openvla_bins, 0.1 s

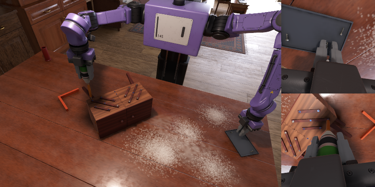R -233 -78 752, -3 73 69, -99 -11 6, 37. L 512 196 896, -5 73 68, -24 -67 70, 10. Base. Camera 785, 3 -72 -69

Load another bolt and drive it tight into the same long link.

128 128 130 128 128 128 73 128 129 129 128 125 126 28 128 128 128
